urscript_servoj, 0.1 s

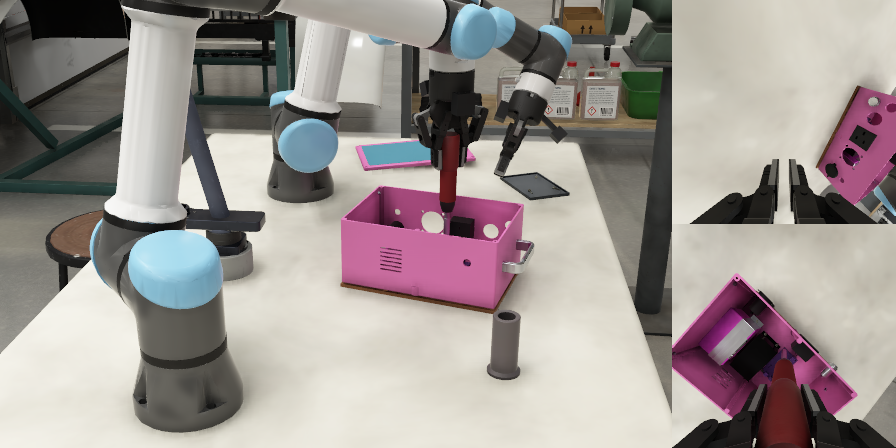R joints 41 12 96 107 90 101, 396 44 218, 0 0 -100, 87 49 0, 37. L joints -18 13 111 94 69 -25, 500 329 110, -34 -48 -81, 6 -87 49, 10. Camera 427 -1422 690, -14 91 -38, 99 15 -2
servoj([0.7077, 0.2033, 1.6794, 1.8750, 1.5699, 1.7636]) # right
rq_move(145) # right
servoj([-0.3065, 0.2304, 1.9437, 1.6426, 1.2060, -0.4424]) # left
rq_move(225) # left

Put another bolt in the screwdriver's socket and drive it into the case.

servoj([0.7077, 0.2028, 1.6772, 1.8719, 1.5698, 1.7636]) # right
rq_move(173) # right
servoj([-0.3096, 0.2231, 1.9547, 1.7173, 1.2495, -0.5639]) # left
